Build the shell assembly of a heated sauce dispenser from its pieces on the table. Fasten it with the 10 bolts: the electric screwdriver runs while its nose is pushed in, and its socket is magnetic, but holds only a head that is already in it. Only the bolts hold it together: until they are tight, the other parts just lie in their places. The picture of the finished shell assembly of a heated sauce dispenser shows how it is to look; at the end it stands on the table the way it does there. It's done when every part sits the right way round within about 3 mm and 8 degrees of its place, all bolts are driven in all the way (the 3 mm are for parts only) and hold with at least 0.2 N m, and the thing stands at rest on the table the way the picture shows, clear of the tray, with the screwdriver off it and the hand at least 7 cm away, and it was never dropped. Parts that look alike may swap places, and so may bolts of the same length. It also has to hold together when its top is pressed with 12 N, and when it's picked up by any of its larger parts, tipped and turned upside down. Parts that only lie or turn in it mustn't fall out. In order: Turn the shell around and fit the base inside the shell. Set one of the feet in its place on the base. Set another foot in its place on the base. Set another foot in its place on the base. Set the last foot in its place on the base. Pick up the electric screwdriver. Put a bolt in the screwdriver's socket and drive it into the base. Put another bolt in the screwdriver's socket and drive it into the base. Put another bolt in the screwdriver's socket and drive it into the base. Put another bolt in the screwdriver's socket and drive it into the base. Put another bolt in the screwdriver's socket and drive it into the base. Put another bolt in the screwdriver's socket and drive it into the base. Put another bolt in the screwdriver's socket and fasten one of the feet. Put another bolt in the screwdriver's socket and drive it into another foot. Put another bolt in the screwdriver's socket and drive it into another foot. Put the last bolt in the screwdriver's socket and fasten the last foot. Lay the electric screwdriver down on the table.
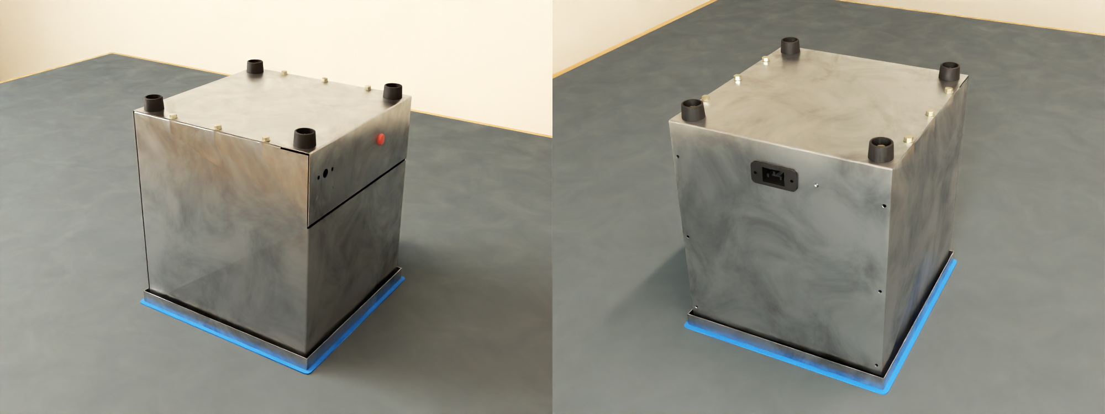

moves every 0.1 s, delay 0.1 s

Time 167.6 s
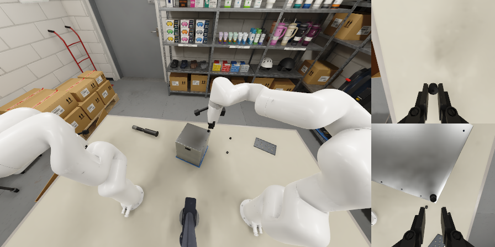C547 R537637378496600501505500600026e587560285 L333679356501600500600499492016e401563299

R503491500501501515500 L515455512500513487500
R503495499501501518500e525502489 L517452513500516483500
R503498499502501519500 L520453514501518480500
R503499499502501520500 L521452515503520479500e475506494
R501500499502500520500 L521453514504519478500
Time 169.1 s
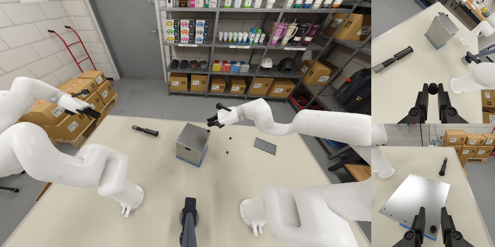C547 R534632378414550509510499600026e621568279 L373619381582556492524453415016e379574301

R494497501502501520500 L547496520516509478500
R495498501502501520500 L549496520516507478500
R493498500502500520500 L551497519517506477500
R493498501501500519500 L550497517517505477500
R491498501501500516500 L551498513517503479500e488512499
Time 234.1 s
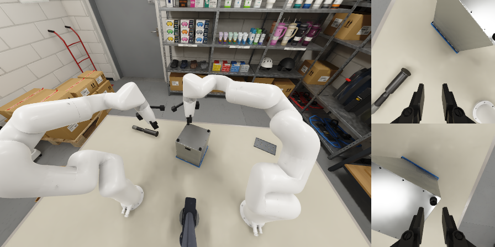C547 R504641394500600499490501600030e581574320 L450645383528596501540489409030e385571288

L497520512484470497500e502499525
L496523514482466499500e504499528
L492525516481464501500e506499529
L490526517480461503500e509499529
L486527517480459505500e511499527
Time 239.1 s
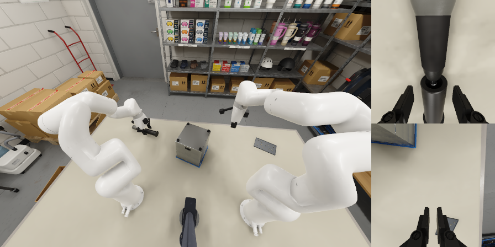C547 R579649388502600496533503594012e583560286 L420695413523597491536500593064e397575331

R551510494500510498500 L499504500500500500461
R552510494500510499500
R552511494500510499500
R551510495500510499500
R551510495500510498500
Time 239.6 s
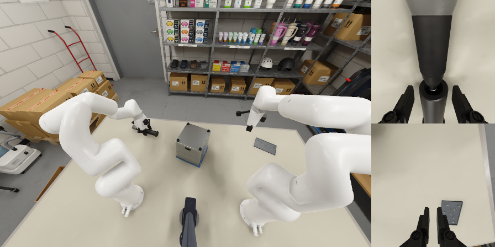C547 R606654385504600495550502587012e586560287 L420696413523597491536500593058e396576332

R551510495500510498500
R549510495500509498500
R552512494500510499500
R549513495500509499500
R546518495500508499500
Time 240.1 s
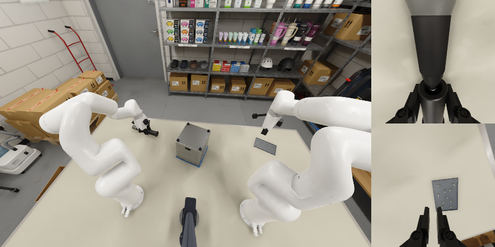C547 R632660382505600494564501576012e595561292 L420696413523597491536500593040e396576332

R541523496500506499500e527508510
R531526498500504499500
R522525499
R512521500500501499500
R507515499
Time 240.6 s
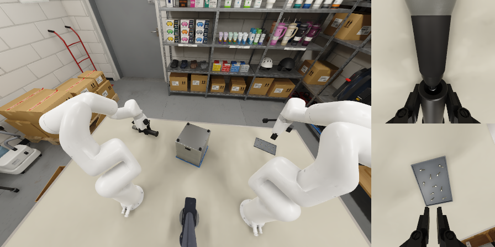C547 R651671381505600493572501570012e608565297 L420696413523597491536500593040e396576332

hold
hold
hold
hold
hold
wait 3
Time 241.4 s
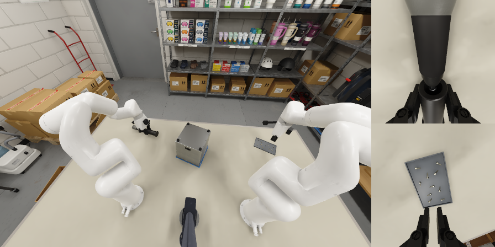C547 R653675380506600493572500569012e610566298 L420696413523597491536500593040e396576332

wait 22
L499499499500500501500
L498495500501500503500
L497490500502499506500
L494483500503499510500
L491477502505499513500
L489472505507499515500
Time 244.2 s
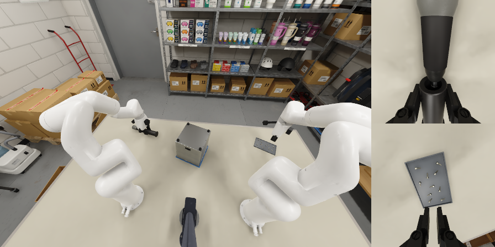C547 R653675380506600493572500569012e610566298 L420695412512599494534502594040e400573331

L487470508508498517500
L484458510510497520500
L482458512510497521500
L501490500500500500500
hold
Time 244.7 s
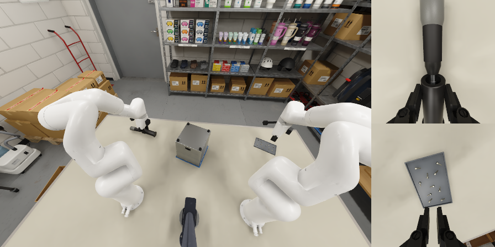C547 R653675380506600493572500569012e610566298 L417690411494600499532502595038e409568326

hold
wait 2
L504490502
L504491502
L503492503
L503493503
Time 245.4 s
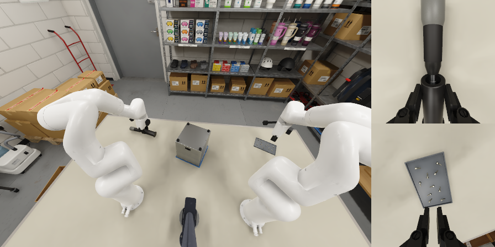C547 R653675380506600493572500569012e610566298 L417690410493600500530502595039e410568325

L503493503
L503493503
L503494503
L503494503
L503494503
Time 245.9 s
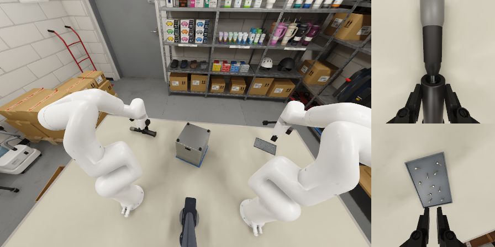C547 R653675380506600493572500569012e610566298 L416690411494600500531502595039e409568326

L503494503
L503494503
hold
hold
hold
hold
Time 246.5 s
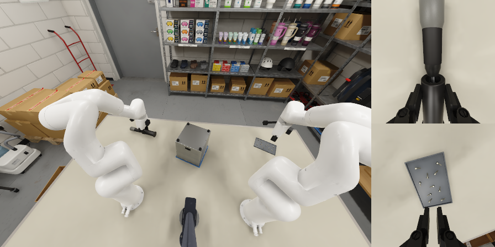C547 R653675380506600493572500569012e610566298 L416691411494600499531503595039e409569327

hold
hold
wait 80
L504502502500501500519
L504503502
L504501502
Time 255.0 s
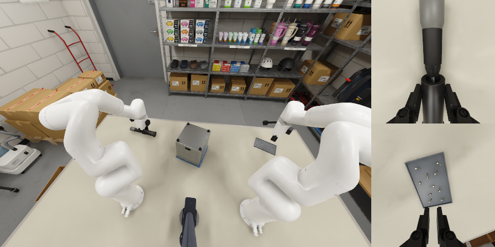C547 R653675380506600493572500569012e610566298 L416692411493600499531503595039e409569327

hold
L499500500501500501500
hold
L501499500
L499496500
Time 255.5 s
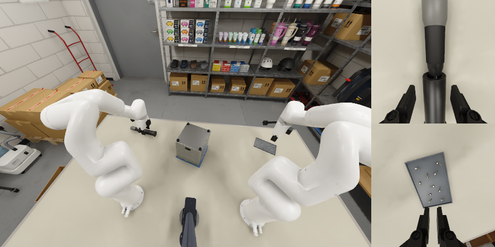C547 R653675380506600493572500569012e610566298 L417692411493600500532502595058e409569328

L498492501
L496486502500500499500
L491483503
L485482505500500498500
L480485507499500497500
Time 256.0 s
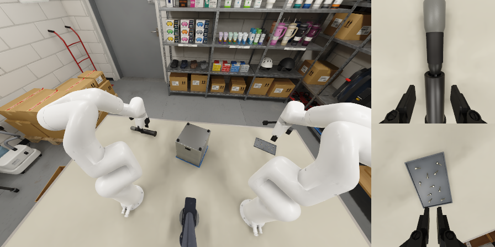C547 R653675380506600493572500569012e610566298 L415687412493600500532502595058e410567325

L473489509499500497500
L470494510499500497500
L468496510500500497500
L469497509500500497500
L472497509
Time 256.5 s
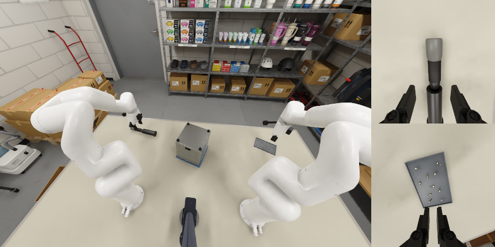C547 R653675380506600493572500569012e610566298 L402682416498600500532501595058e406568325

L476499507500500499500e486506504
L484499506
L489499504
L496499503
hold
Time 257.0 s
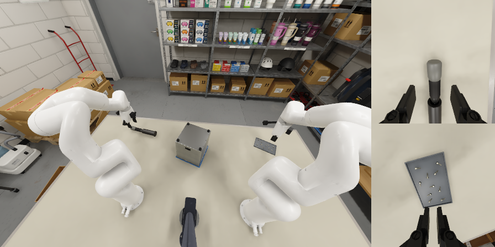C547 R653675380506600493572500569012e610566298 L391681420500600500533500595058e401571326

L500501499
hold
hold
L500500500
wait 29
L499502500
L499505501
L498510502499499499500
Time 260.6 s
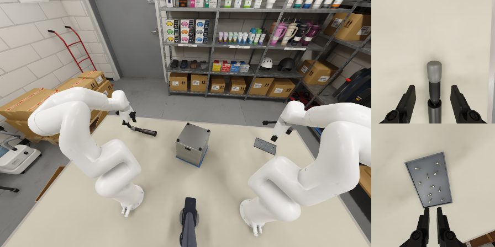C547 R653675380506600493572500569012e610566298 L390681420500600500532500595058e400571326

L497515503
L496519503500499499500
L497522502500499499500
L498519502
L498517502
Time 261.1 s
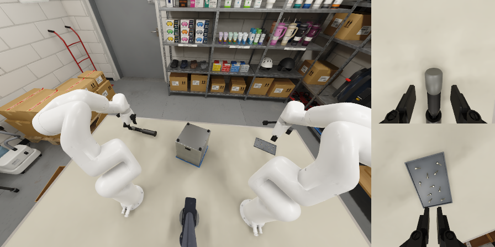C547 R653675380506600493572500569012e610566298 L389689421502600499531500595058e397575331

L498513500
L500511500
L501508500
L500505500
L499503500
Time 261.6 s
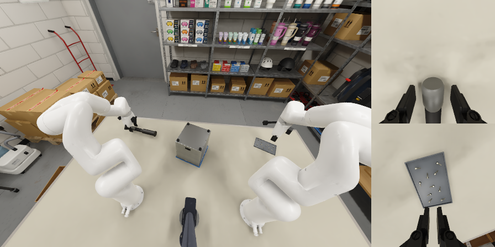C547 R653675380506600493572500569012e610566298 L389696421502600499531500595058e395577334

hold
hold
L500499500500499500462
hold
L500500500500500500500
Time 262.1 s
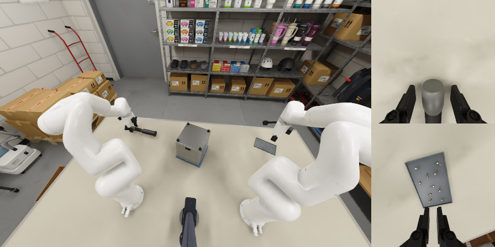C547 R653675380506600493572500569012e610566298 L388697421502600499530500595058e395578334

hold
hold
hold
hold
hold
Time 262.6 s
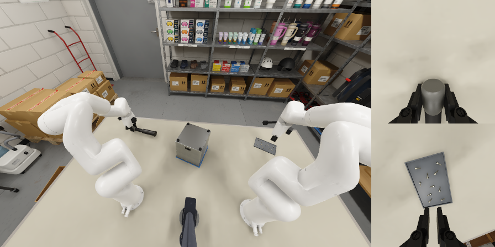C547 R653675380506600493572500569012e610566298 L388697421502600499530500595034e395578334

hold
hold
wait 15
L498499501
L496499501
L494499502
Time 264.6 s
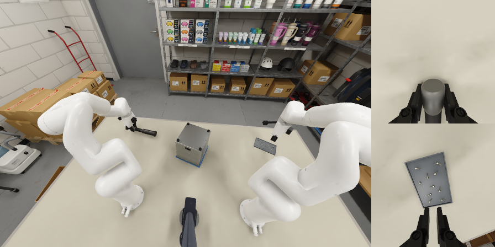C547 R653675380506600493572500569012e610566298 L388697421502600499530500595034e395578334

L495499502
L495499503
L495499502
L495499502500500501500
L495499502
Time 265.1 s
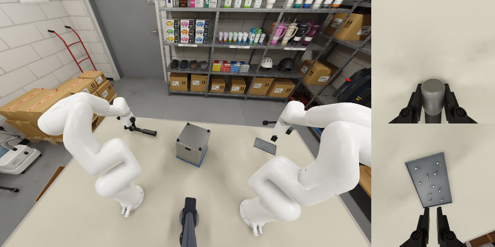C547 R653675380506600493572500569012e610566298 L386697422502600499530500595034e394579335

L494499502
L494499501
L494499502
L495499502
L495500502
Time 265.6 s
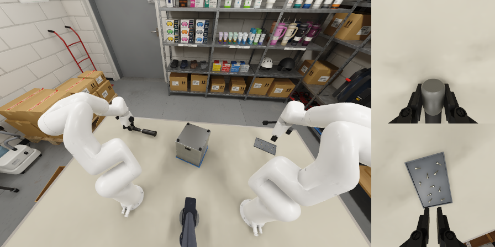C547 R653675380506600493572500569012e610566298 L383696423501600499530501595034e394579335

L495500502
L494499502
L493499502
L494499502
L495499502
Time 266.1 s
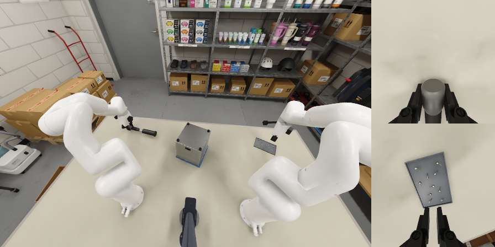C547 R653675380506600493572500569012e610566298 L380697424501600499530501595034e393580336

L495499502
L495499502
L495499502
L495499502
L495499501500500500500
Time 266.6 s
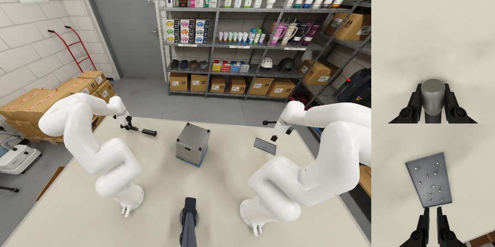C547 R653675380506600493572500569012e610566298 L377696425501600499530501595034e392581336

L495499501
L494498502
L494499502
L494499502
L494499502
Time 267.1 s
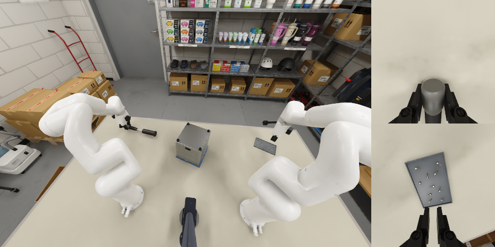C547 R653675380506600493572500569012e610566298 L374696426500600499530501595034e391582337

L495499502
L494499502e494503499
L495499502
L494500501
L496499502
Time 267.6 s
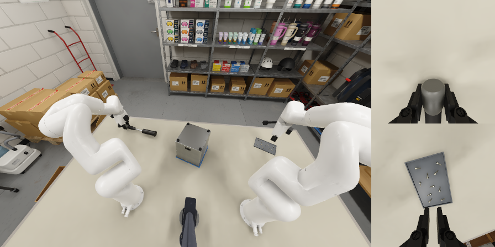C547 R653675380506600493572500569012e610566298 L371696427500600499530501595034e389583337

L494499502
L494499502
L494499502
L495499502
L494499502
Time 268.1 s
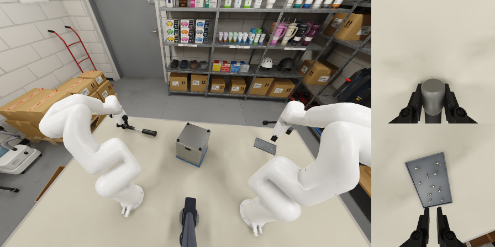C547 R653675380506600493572500569012e610566298 L368696428500600499530501595034e388584337

L495499502
L494499501
L495499501500500500500
L494499501
L495499502
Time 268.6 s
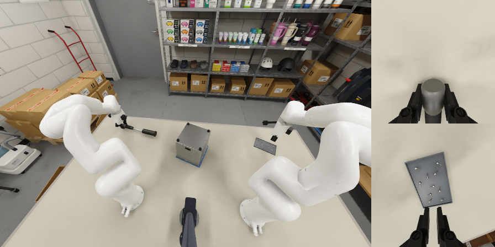C547 R653675380506600493572500569012e610566298 L365696428500600499530501595034e387585338

L494499502
L496500501
hold
hold
hold
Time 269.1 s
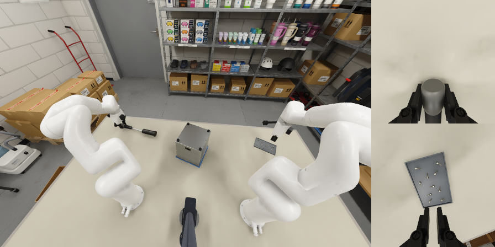C547 R653675380506600493572500569012e610566298 L363697429500600499530501595034e387586338

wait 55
L499499501
L498499501
L496496501
L494492502
L493485503
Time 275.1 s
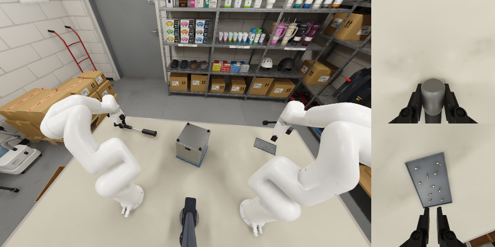C547 R653675380506600493572500569012e610566298 L362696429500600499530501595034e386587338

L494475503
L498467502
L500458502
L505455500
L509452500
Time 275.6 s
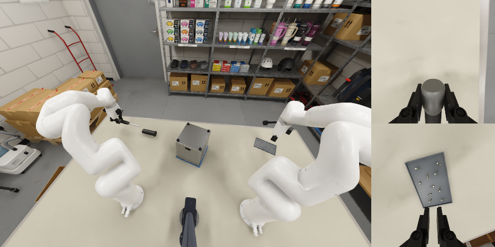C547 R653675380506600493572500569012e610566298 L361681430500600500530500595034e389583336

R499498500500500500540 L513452501e510485488
R497493499500500500540 L518456500
R492485499500500501540 L521459499500502501500
R485479499500499502540 L525462500501505502500
R476474498500497505500 L527466500501509504500
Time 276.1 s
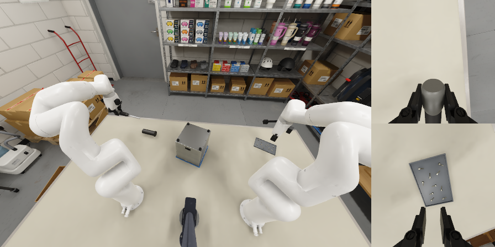C547 R651671380505600493572501569028e608565297 L369658430498600501532500595034e395575329

R467472497500495509500 L526470499502512505500
R460471497500494513500 L527470500504514507500
R455474498500492517500 L526472499504515508500
R454475499501491519500 L529474499504517508500
R453476500501491520500 L528472501506518508500
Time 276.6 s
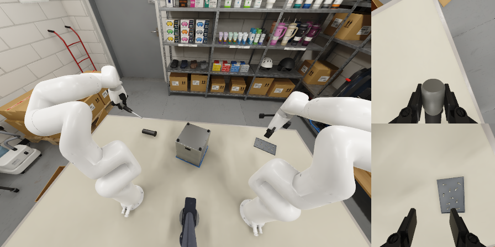C547 R632657379486599493562514577055e598562291 L383643430488599508554500584034e406567322

R453476502502491521500 L527473500506517507500
R452476504503491521500 L528474499506517506500
R452476504503491521500 L529473500507517506500
R452475504504491520500 L528474501507517506500
R453475503505492520500 L528474500508517505500
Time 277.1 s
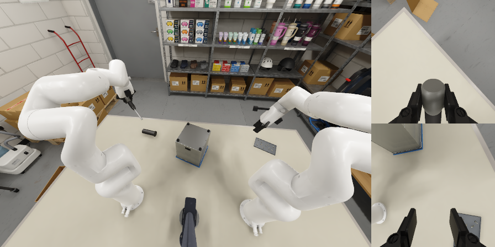C547 R607645380454588493542529586055e594561290 L397629430480595524577500564034e418562311

R453476502505493520500 L527474500508517505500
R453476501506493521500 L528473500509517504500
R452477500507493521500 L530473500508517504500
R452477498507494521500 L529473499509517503500
R452477496507494520500 L529475498509517503500
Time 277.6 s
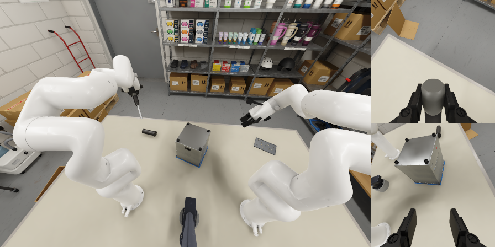C547 R583632380427569494520529594055e592561289 L412616431482588544593500537034e430560299

R453477495508495520500 L529475496509517502500e517503476
R453477493509496520500 L531476493509517502500
R454476491509496521500 L531478491510517501500
R455476489509497520500 L530482489509517500500
R456477487509498520500e480500489 L530484486509517500500
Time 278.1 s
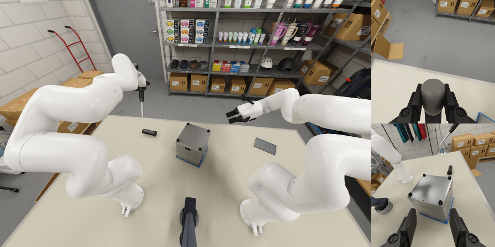C547 R558620376409540495503519598055e586560285 L428604428496578562600500507034e437561286

R455477485509498520500 L530484482510517499500
R456479485509499519500 L531488479510517499500
R456482485508499516500 L528491478509517498500
R457486487506500513500 L528493476508517497500
R461491491504500509500 L527494475509517497500
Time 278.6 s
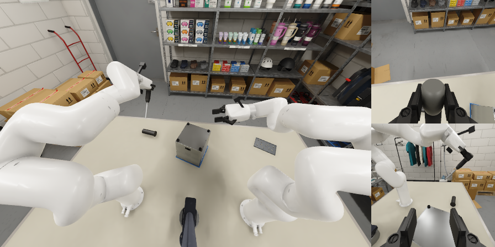C547 R535609369401512496496503600055e576560278 L444598418518566573597500476034e435564271

R467495494502500505500 L528496473509518497500
R476498496e489503492 L526497471508517496500
R487499499 L525496471508517495500
R494500500 L526496470508518495500
L526498471507517495500
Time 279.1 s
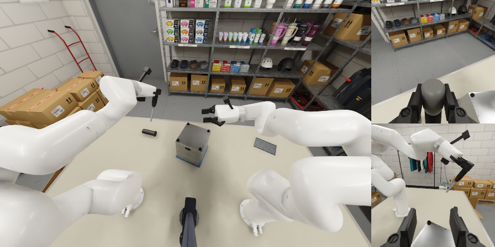C547 R522607366400506496496500600055e570562273 L458596403545552573585500448034e421569258

L526497470507517494500
L526497471507517493500
R500500500 L526496470507518493500e467513495
L527497470506518493500
L527497470506518492500
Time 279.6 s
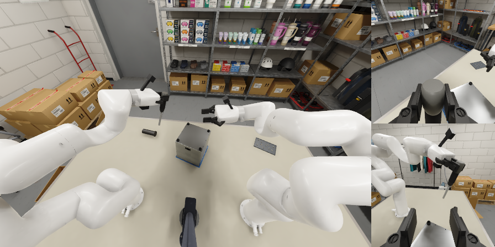C547 R522607366400505496496500600055e570562273 L472594388571536561565500424034e403575253

L527497471505517492500
L529498472505518492500
L530499474504517491500
L532501476504518491500
L532500480503517491500
